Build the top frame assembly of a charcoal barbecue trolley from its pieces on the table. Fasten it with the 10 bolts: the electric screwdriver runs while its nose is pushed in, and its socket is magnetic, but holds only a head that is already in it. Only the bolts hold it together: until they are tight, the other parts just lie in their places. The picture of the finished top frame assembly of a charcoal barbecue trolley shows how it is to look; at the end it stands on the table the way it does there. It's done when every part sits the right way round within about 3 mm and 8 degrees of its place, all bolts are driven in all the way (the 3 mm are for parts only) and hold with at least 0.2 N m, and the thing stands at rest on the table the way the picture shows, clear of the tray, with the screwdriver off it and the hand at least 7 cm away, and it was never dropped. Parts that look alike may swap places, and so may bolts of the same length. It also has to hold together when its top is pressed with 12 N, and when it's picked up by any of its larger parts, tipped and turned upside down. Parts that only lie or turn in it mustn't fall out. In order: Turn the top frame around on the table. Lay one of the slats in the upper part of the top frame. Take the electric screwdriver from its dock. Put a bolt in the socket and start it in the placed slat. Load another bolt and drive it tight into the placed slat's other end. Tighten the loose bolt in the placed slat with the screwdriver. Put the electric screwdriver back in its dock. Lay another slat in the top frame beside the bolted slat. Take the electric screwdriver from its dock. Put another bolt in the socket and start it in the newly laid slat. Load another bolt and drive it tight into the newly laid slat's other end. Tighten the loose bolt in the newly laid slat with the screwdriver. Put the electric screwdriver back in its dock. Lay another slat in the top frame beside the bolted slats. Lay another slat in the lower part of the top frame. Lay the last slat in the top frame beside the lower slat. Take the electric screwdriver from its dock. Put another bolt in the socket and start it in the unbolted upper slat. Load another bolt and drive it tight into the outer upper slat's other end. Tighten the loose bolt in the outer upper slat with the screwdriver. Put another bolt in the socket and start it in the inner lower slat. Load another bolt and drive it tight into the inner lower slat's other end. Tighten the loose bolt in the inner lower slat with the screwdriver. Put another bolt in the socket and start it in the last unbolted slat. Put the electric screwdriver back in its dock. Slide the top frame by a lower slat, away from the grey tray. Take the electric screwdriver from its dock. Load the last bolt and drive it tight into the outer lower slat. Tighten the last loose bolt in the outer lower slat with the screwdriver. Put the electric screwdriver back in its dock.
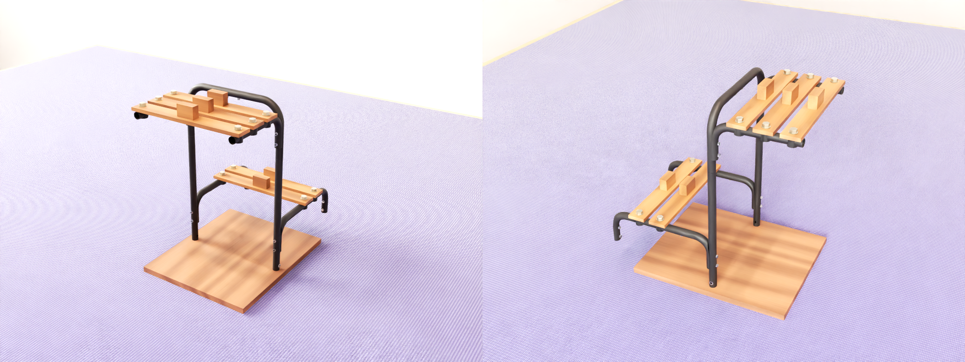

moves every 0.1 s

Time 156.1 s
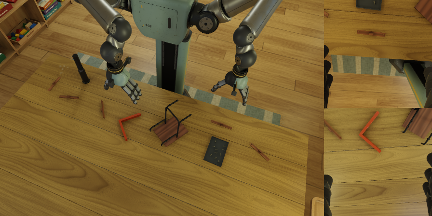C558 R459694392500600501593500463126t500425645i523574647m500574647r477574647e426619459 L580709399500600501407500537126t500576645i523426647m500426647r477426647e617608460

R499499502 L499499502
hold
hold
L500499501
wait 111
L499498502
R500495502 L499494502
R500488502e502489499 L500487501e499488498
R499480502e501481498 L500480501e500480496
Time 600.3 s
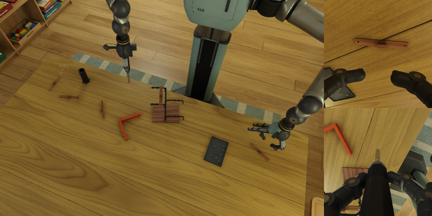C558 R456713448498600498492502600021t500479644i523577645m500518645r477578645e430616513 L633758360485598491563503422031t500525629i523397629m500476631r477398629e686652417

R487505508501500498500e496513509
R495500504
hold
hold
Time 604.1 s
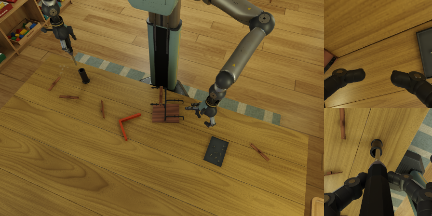C558 R375714483500600499492501600021t500479644i523577645m500518645r477578645e352619549 L555758392485598491562503422031t500525629i523397629m500476631r477398629e608652449

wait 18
R501499501
R502501501
R503503500
R504506500
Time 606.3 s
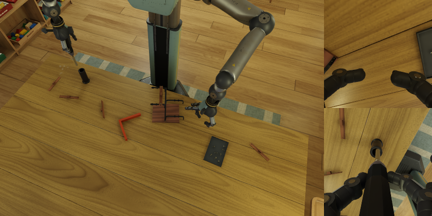C558 R376715483500600499492501600021t500479644i523577645m500518645r477578645e352620549 L555758392485598491562503422031t500525629i523397629m500476631r477398629e608652449

R505509499501500500500
R506512499e499507488
R506514498
R506516498500500499500e498511490
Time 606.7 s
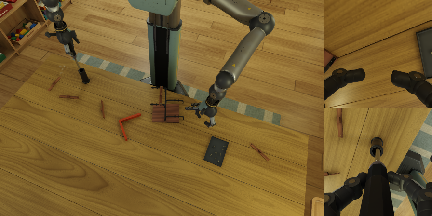C558 R378720482500600500492500600021t500479644i523577645m500518645r477578645e352622544 L555759392485598491562503422031t500525629i523397629m500476631r477398629e608652449

R505519499
R502524501e498516491
R501526501
R500528502e498523494
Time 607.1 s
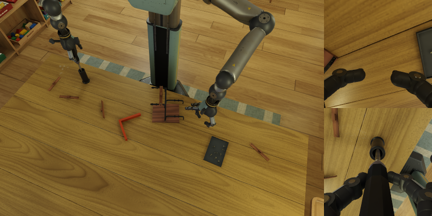C558 R380732481501600501492500600021t500479644i523577645m500518645r477578645e351628541 L555758392485598491562503422031t500525629i523397629m500476631r477398629e608651448

R499527501e498526496
R500523502
R500516501t500520491
R500511501
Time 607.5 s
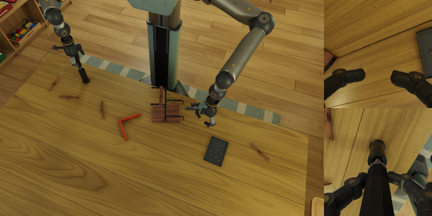C558 R380742481501600500492500600021t500479644i523577645m500518645r477578645e350636539 L555758392485598491562503422031t500525629i523397629m500476631r477398629e608652449

R500505501
hold
hold
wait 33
R500499501
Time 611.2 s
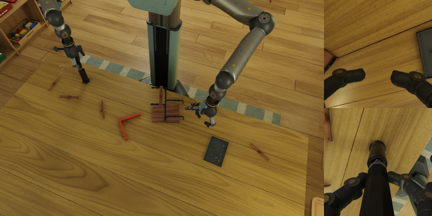C558 R379744481501600500492500600021t500479644i523577645m500518645r477578645e350637539 L555758392485598491562503422031t500525629i523397629m500476631r477398629e608652449

R501500500
R501502500
R501503501
R501504501
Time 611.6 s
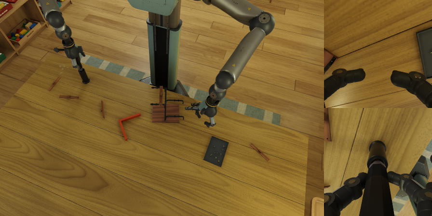C558 R380745481501600500492500600021t500479644i523577645m500518645r477578645e350637538 L555758392485598491562503422031t500525629i523397629m500476631r477398629e608652449

R501504501e500506497
R500503501 Le498500498
hold
R500500501
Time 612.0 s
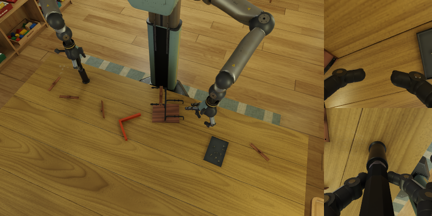C558 R380747481501600500492500600021t500479644i523577645m500518645r477578645e350640539 L555759392485598491562503422031t500525629i523397629m500476631r477398629e608652448

hold
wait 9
R500499501
R500500501
hold
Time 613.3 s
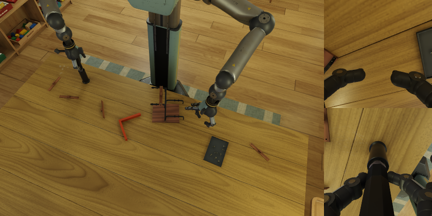C558 R380747481501600500492500600021t500479644i523577645m500518645r477578645e350640539 L555758392485598491562503422031t500525629i523397629m500476631r477398629e608651449

R501500501
hold
R500500501
hold
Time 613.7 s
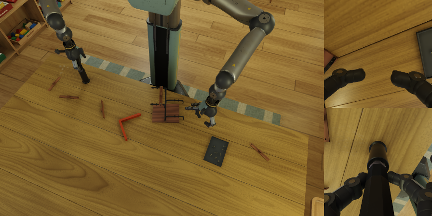C558 R380748481501600500492500600021t500479644i523577645m500518645r477578645e350640538 L555758392485598491562503422031t500525629i523397629m500476631r477398629e608651449

hold
hold
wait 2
Re499519506
Le498501499
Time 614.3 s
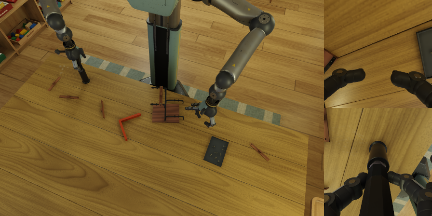C558 R380748481501600500492500600021t500479644i523577645m500518645r477578645e350643539 L555759392485598491562503422031t500525629i523397629m500476631r477398629e608652449

Re500508501
Le497497497
hold
R500498501
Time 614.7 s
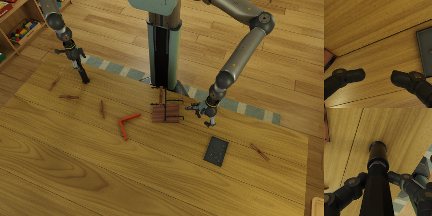C558 R380748481501600500492500600021t500479644i523577645m500518645r477578645e350644540 L555758392485598491562503422031t500525629i523397629m500476631r477398629e608651449

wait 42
Rt500516494m500477490r500499500
Rt500511496m500483494
R500499501t500506498m500490497
R500499501500500501500t500501500m500499500r500501500
Rt500500499m500500499
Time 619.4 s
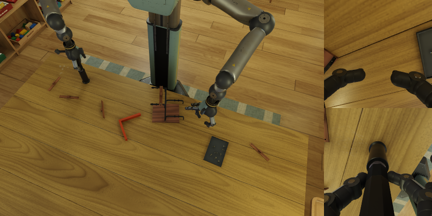C558 R380748481501600500492500600023t500478644i523577645m500519646r477577645e350644540 L555758392485598491562503422031t500525629i523397629m500476631r477398629e608652449

Rt500500499m500500499
R500495501m500498499
R501488501m500499500
R501478501t500497500m500502500
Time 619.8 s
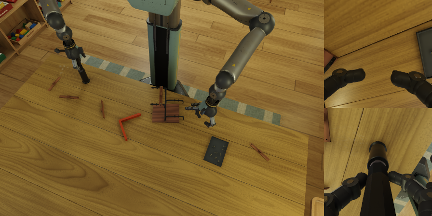C558 R380746481500600500492500600026t500477644i523577645m500521646r477578646e350644540 L555758392485598491562503422031t500525629i523397629m500476631r477398629e608652449

R500468501t500492500i500509495m500507500r500509495
R499459501t500495501i500510495m500504500r500510494e500481505
R499455501t500494501i500515492m500506501r500513492e501472503
R498456500t500497501i500514491m500503501r500513492e502469502
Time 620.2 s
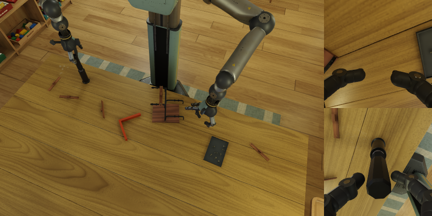C558 R380730481500600500492500600037t500472645i523588640m500526646r477587640e349636543 L555758392485598491562503422031t500525629i523397629m500476631r477398629e608651448

R496460501t500494500i500512491m500506500r500511493e503472503
R497468501t500497500i500508493m500503500r500509493
R498478502t500495500i500506495m500505500r500505495e502487501
R498487501t500493500m500507500r500504496
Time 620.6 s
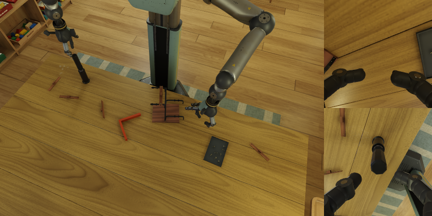C558 R378716481500600500492500600047t500467645i523600631m500531647r477599633e350627546 L555758392485598491562503422031t500525629i523397629m500476631r477398629e608651448

R499494501t500490500m500510500r500503498
Rt500490500m500510500r500502498
Rr500504496
Rm500503500r500503497
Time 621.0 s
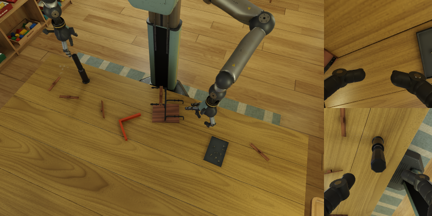C558 R378714481500600500492500600067t500457645i523602629m500542647r477600631e350626546 L555758392485598491562503422031t500525629i523397629m500476631r477398629e608651448

hold
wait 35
Rt500496501m500504501
Rt500491503m500513502
Rt500477502m500522501
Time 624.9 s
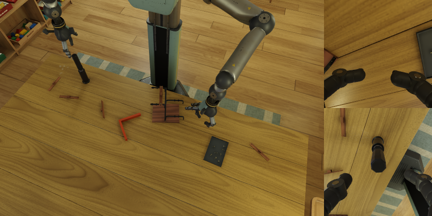C558 R378714481500600500492500600078t500452646i523602629m500548648r477602629e350626546 L555758392485598491562503422031t500525629i523397629m500476631r477398629e608651448

Rt500473499m500523499
Rt500482499m500519498
Rt500491498
Rt500493498
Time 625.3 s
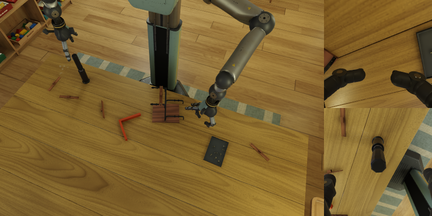C558 R378714481500600500492500600126t500429646i523602629m500573647r477602629e350626546 L555758392485598491562503422031t500525629i523397629m500476631r477398629e608651448

Rt500495499
Rt500497499
hold
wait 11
Rt500501500m500499500
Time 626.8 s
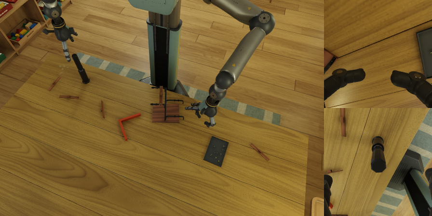C558 R378714481500600500492500600126t500425645i523602629m500574647r477602629e350626546 L555758392485598491562503422031t500525629i523397629m500476631r477398629e608651448

R502500499t500502501m500496501r500500501
R504501496500499500500t500506502i500496504m500490503r500496504
R507502490t500513504i500494505m500480505r500494505
R510502484500499499500t500519505i500494505m500470505r500493506
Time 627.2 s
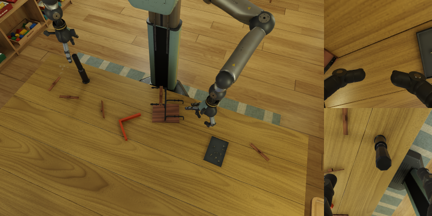C558 R380715478500600501491500600109t500433648i523598633m500559651r477598633e351625542 L555758392485598491562503422031t500525629i523397629m500476631r477398629e608651448

R514503479500498498500t500518504i500494505m500472503r500493505
R516505477501498497500t500517502i500494505m500476500r500494505
R517506476t500510499i500493505m500489498r500493505e509495468
R518507474500498498500t500512498i500494504m500489497r500493504
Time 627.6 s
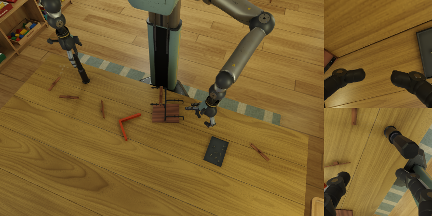C558 R387718467503600502489499599065t500450650i523591639m500533651r477591639e354624530 L555759392485598491562503422031t500525629i523397629m500476631r477398629e608651448

R517508475500498497500t500511496i500496503m500493495r500494504
R516508475500498497500t500490495i500513490m500517496r500514489
R515511475500498498500t500490496
R516515474500498498500t500493497m500516498r500512490
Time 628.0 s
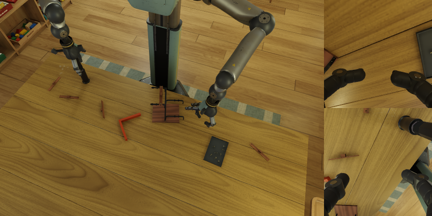C558 R395722455507600503485498599078t500448646i523600632m500544647r477600631e358624517 L555758392485598491562503422031t500525629i523397629m500476631r477398629e608651449

R517521474500499497500t500503499m500503499
R517528474500499497500t500507499m500497498
R517534475500498498500t500507498m500495496e517517467
R516538477499498498500t500506497m500494494
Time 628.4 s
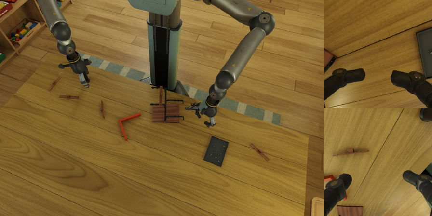C558 R402736444511599504483498598069t500454644i523602630m500541644r477602629e365631503 L555758392485598491562503422031t500525629i523397629m500476631r477398629e608651449

R515538478499498498500t500507492m500495493
R515539478500499498500m500496493
R514538477500499498500t500507490m500494490
R513538477499499498500t500508490m500496493
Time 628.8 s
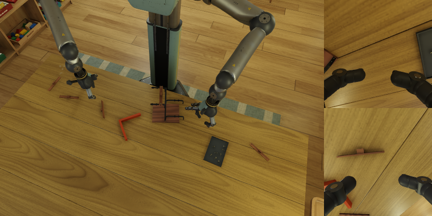C558 R409753433514599505481497598053t500463635i523602629m500533633r477602629e374642491 L555759392485598491562503422031t500525629i523397629m500476631r477398629e608651449

R512536479499498498500t500509492m500494495
R512533481t500507496
R509525486499499499500t500505499m500496500
R506517491t500504500m500495500
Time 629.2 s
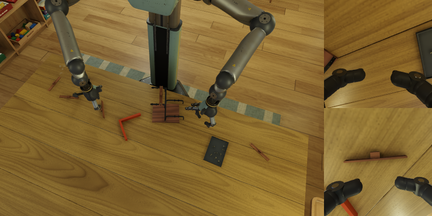C558 R414766425516599506479498598039t500472628i523602629m500528631r477602629e384652483 L556759392485598491562503422031t500525629i523397629m500476631r477398629e608651449

R502508496499500499500t500503501m500495500
hold
R500500502500500500500
R500499502
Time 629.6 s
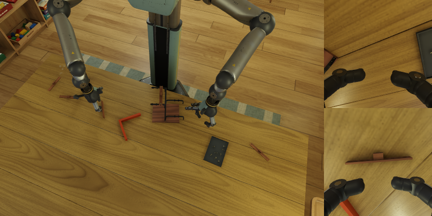C558 R414767425516598505479498598033t500474629i523602629m500524630r477602629e386654482 L555758392485598491562503422031t500525629i523397629m500476631r477398629e608651449

hold
hold
hold
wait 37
R499502501
